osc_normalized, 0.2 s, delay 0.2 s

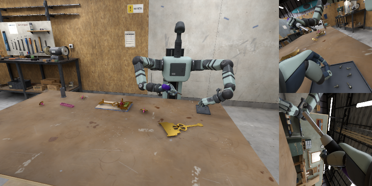R 636 -104 177, 78 46 -43, 0 68 74, 0, tips 30 54 86, 17 31 58, 5 30 57, -7 27 54. L 488 132 36, -51 -19 -84, -16 98 -13, 0, tips 15 -32 90, 16 -43 92, 5 -38 53, -9 -36 47. Base. Camera 1568 -277 526, -94 -6 -34, -6 100 0

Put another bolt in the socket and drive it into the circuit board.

[0.002, 0.052, -0.019, 0.000, 0.000, 0.000, 1.00, 0.000, 0.000, 0.000, 0.000, 0.000, 0.000, 0.000, 0.000, 0.000, 0.000, 0.000, 0.000, 0.008, -0.005, 0.008, 0.000, 0.055, 0.144, 1.00, 0.000, 0.000, 0.000, 0.000, 0.000, 0.000, 0.000, 0.000, 0.000, 0.000, 0.000, 0.000, 0.000, 0.000, 0.000]
